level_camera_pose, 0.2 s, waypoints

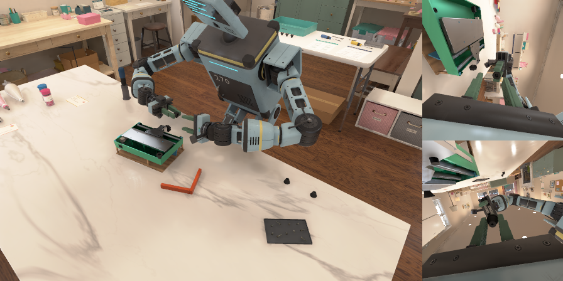R -154 654 1055, 76 8 -65, 65 2 76, 24. L -105 654 985, -74 18 65, 2 -96 29, 42. Base. Camera 827, 0 60 80, 100 -1 0
R461664514576508435565502576024 L474663496426518565502404529042 B500500500

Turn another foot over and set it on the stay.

R464662510575502434566500575000 L475662499425506565501400510042
